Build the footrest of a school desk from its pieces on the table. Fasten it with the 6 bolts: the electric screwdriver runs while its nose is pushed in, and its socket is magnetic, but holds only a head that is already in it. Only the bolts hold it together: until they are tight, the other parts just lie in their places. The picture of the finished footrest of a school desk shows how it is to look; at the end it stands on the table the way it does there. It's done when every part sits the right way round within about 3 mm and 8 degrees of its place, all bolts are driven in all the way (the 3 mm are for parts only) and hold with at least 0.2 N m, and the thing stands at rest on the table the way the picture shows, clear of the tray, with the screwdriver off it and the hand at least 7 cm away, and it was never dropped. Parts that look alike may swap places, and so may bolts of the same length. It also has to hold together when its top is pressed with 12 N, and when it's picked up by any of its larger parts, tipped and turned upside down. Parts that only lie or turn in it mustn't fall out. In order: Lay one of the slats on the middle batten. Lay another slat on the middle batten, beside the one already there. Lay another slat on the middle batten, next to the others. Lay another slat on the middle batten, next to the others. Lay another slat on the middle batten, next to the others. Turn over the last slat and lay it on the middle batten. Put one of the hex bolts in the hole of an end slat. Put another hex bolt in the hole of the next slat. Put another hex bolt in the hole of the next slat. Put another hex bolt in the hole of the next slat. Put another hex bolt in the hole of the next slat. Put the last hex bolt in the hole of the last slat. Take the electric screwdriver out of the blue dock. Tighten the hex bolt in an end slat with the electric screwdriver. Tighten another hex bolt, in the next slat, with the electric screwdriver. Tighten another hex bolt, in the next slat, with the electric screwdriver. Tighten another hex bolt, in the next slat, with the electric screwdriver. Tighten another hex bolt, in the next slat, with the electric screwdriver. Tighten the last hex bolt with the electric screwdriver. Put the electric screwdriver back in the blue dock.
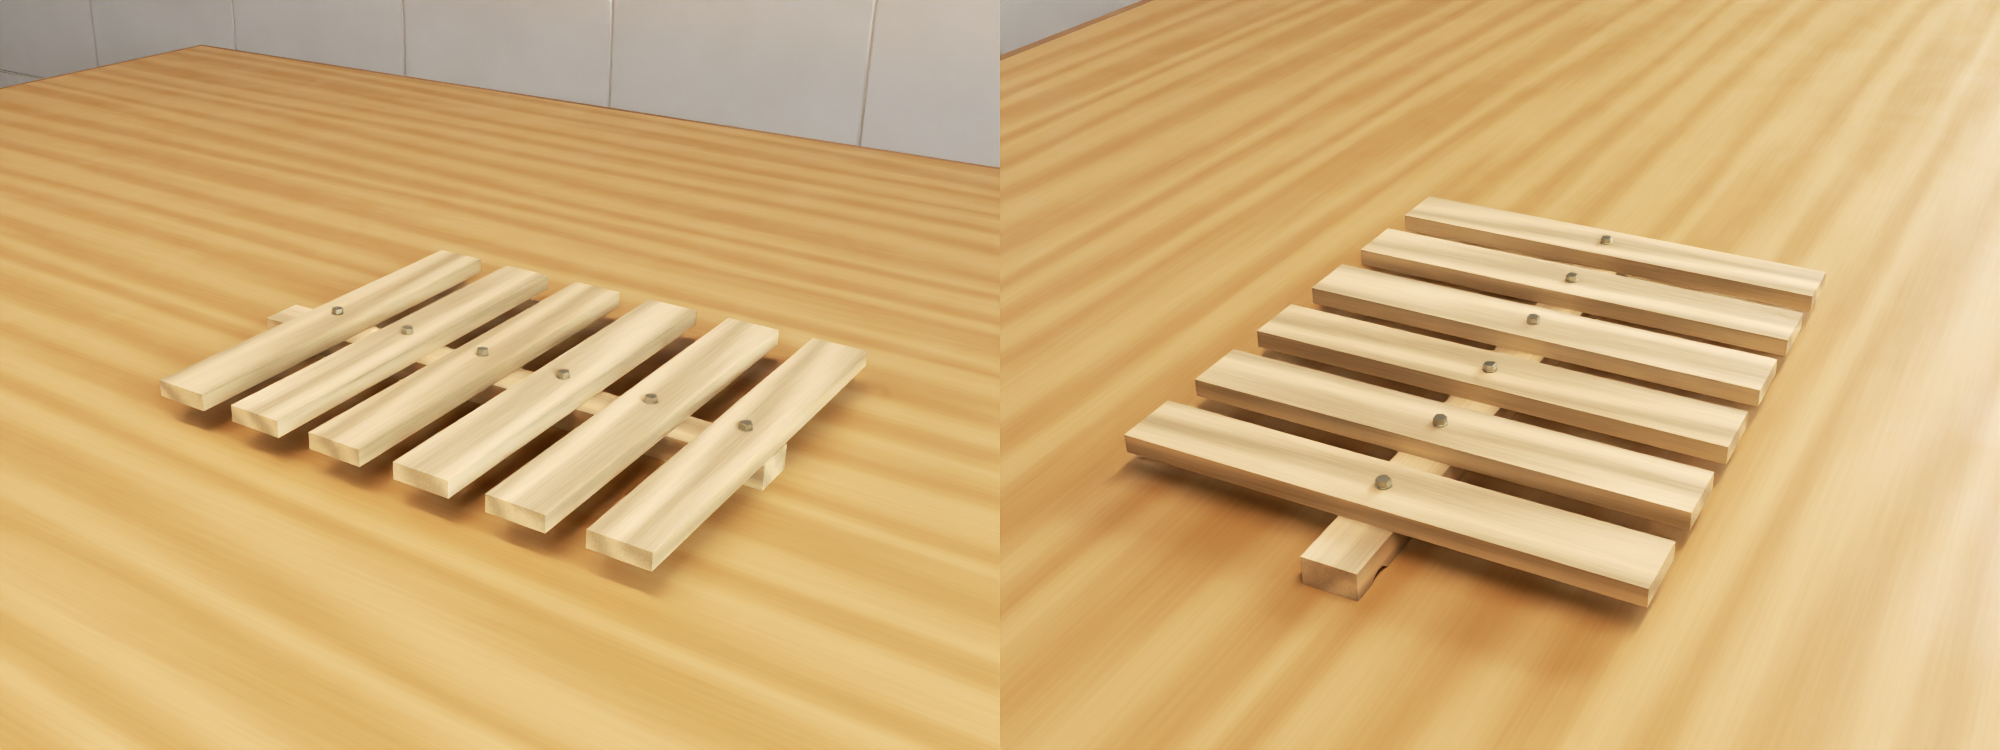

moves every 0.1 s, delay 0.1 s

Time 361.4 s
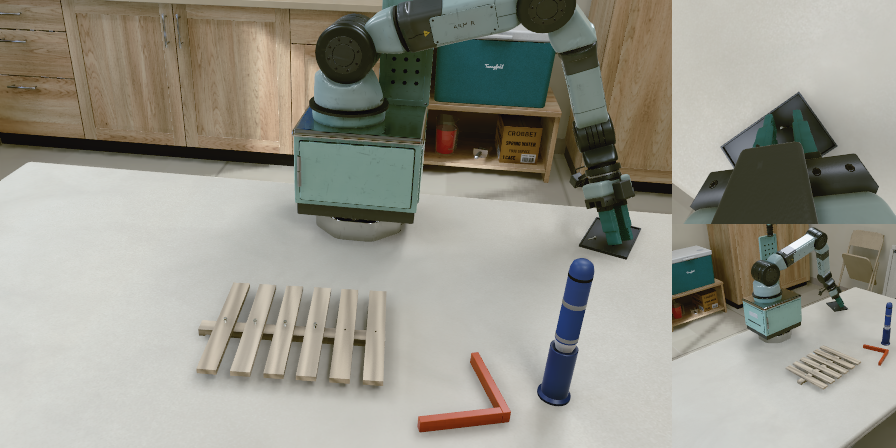C528 R648665544527586457415500447026e591546555

R501488501503511502500
R500493501505514502503
R500497502506517502500
R500499502506518502500
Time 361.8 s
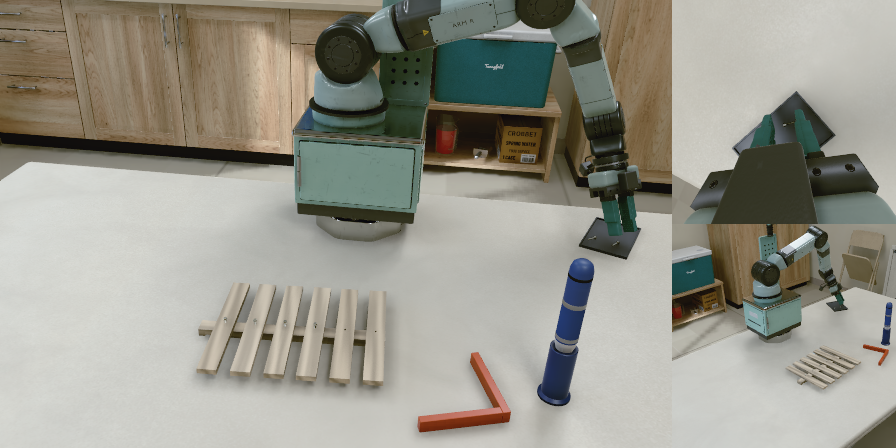C528 R649660545517589459408500462030e590544552

R500500502506519502500
R501500502507519502503
R501500502507519501500
R500500501507518501504
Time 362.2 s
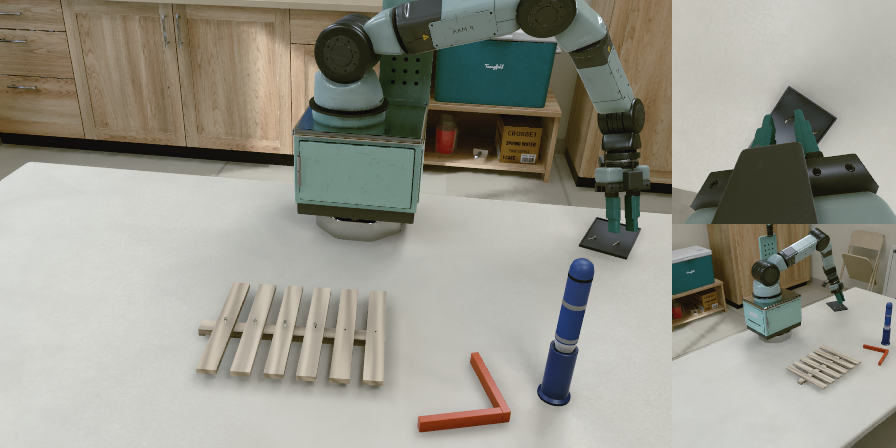C528 R649660546506593463401500485029e591547550

R501500502506519500500
R501500502506519500500
R500501503507519499500
R501500502507519498503e498506488
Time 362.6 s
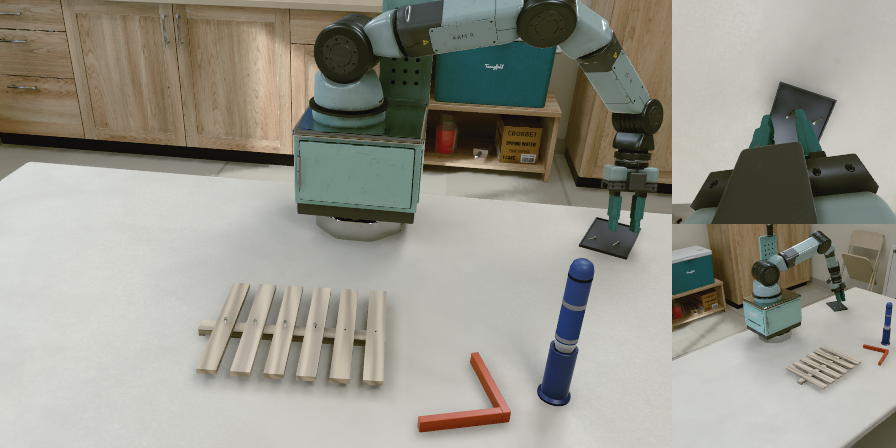C528 R649660547496596471401500511033e591551547

R501500502506518498500
R501500501506519498500
R501501501506519498500
R501501502506519497500
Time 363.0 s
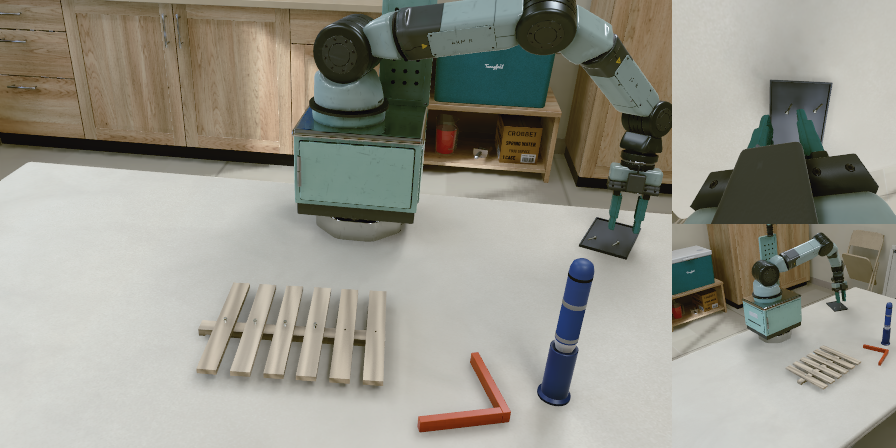C528 R649660547493598483409500540036e590553543

R501501502506518496500
R500500502506519496500
R500501502506519496500
R501501502505518495500
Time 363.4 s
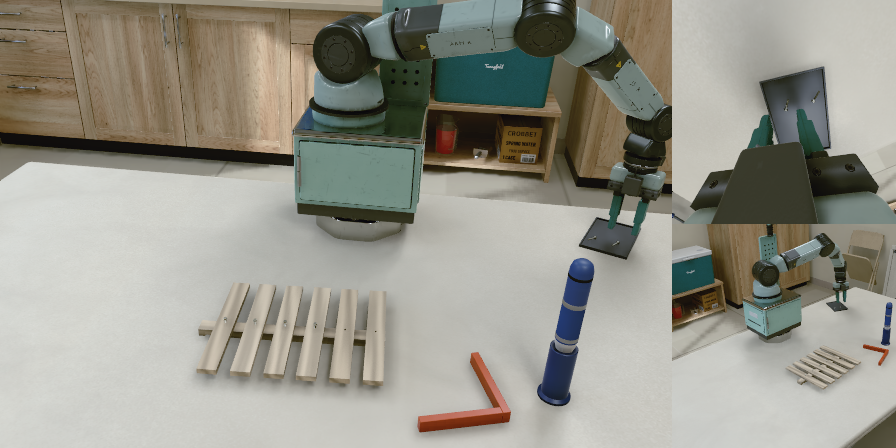C528 R650661548494599492420500560036e589553540

R501503501504516496500
R501505501503513497500
R500507501502508498500
R500506500501504498500
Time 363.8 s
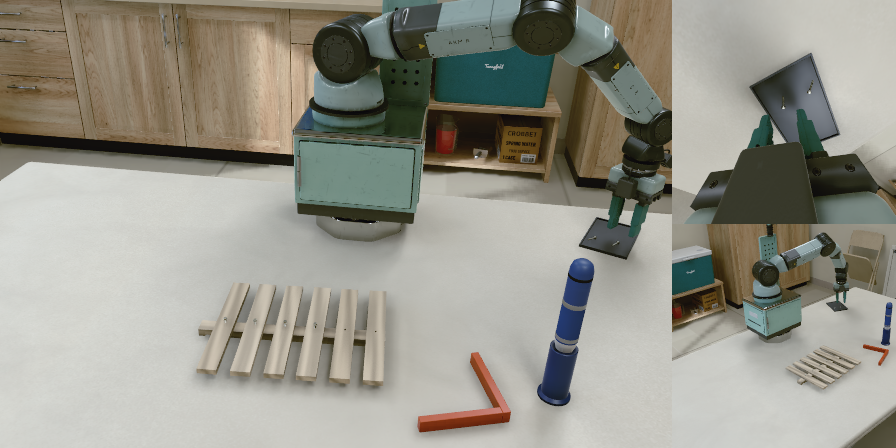C528 R650662549498600499436500577036e588552538

R500504500
hold
hold
hold
